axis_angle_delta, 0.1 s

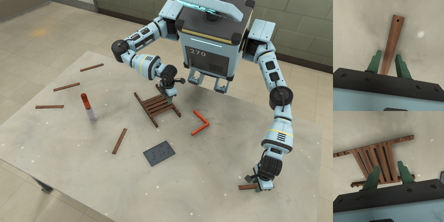R 363 -127 106, -4 -6 -100, 57 82 -7, 46. L 614 472 12, 0 0 -100, -87 -49 0, 36. Base. Camera 1219 277 1118, -58 -28 -76, -43 90 0

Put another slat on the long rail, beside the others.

right position: 0.0 0.0 0.0
left position: 0.0 0.1 0.0; rotation: 0.40 -0.26 0.88 0.1; gripper: 0.0
